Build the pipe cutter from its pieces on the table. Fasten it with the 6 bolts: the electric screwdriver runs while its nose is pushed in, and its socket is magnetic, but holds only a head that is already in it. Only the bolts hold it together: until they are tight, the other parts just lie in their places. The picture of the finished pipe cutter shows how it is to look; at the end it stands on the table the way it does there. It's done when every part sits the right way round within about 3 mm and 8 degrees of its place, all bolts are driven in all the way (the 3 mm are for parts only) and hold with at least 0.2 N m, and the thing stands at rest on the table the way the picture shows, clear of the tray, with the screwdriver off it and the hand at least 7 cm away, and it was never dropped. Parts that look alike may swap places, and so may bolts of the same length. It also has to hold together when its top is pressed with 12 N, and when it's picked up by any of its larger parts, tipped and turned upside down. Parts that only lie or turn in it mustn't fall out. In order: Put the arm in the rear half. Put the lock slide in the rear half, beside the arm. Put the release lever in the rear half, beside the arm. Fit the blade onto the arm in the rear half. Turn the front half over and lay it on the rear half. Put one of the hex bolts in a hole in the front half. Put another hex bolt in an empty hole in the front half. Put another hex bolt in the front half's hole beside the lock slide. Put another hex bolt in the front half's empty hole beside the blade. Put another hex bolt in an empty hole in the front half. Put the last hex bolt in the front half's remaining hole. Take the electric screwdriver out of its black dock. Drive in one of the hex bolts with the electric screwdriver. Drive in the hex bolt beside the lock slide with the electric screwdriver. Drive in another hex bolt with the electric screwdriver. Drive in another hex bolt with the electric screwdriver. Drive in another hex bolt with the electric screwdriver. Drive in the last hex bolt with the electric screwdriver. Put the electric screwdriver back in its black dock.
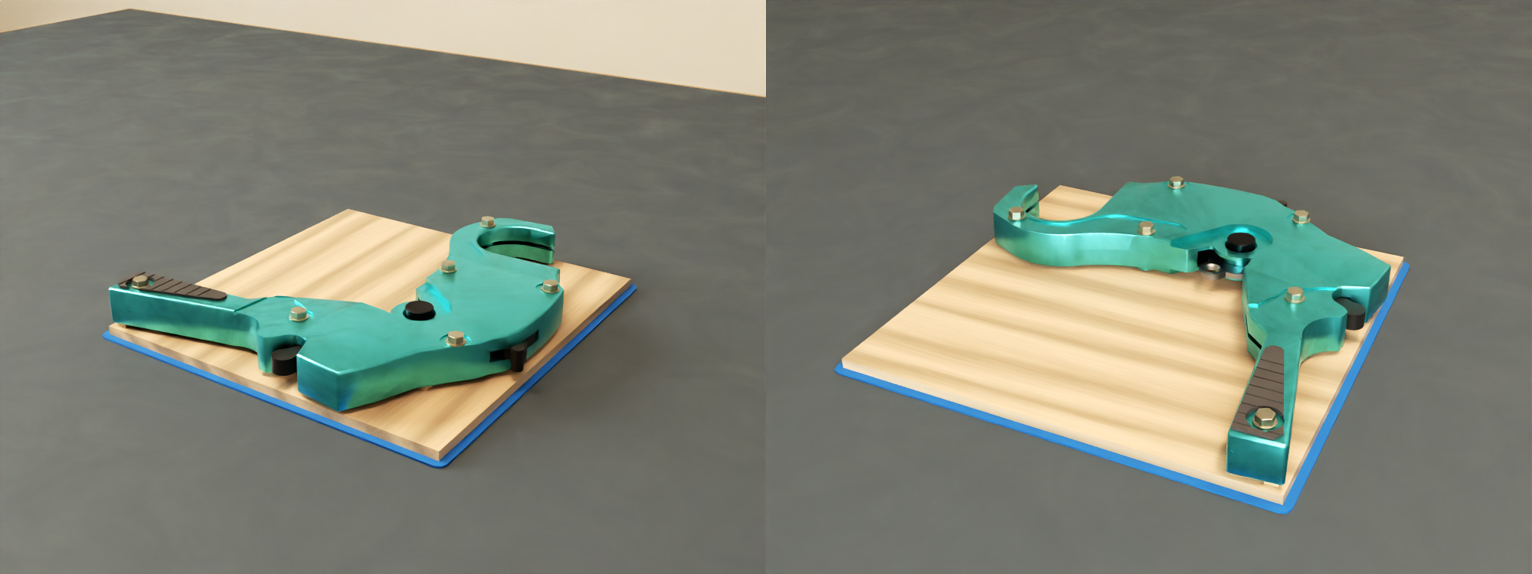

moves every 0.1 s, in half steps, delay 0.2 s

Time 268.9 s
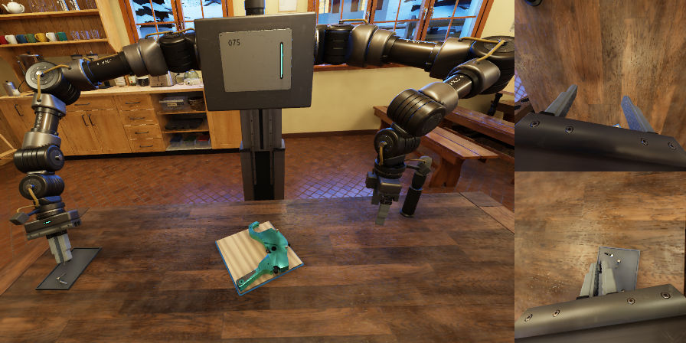C528 R363626360525586456405513472008e346518432 L580608379500600500472500404080e633516397

R606500498523522487500
R606498498523524487500
R604498497523524487500
R604500497524524489500e533508441
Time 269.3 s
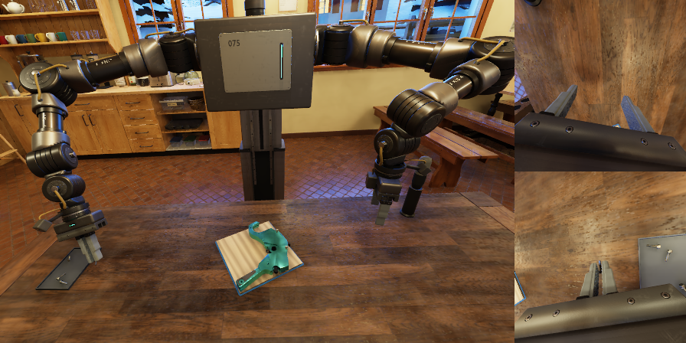C528 R386626360527590466404526492008e350518423 L580608379500600500472500404080e633516397

R606500498524524489500
R607498497524524491500
R606498498524524491500
R607498500524524491500e554512432
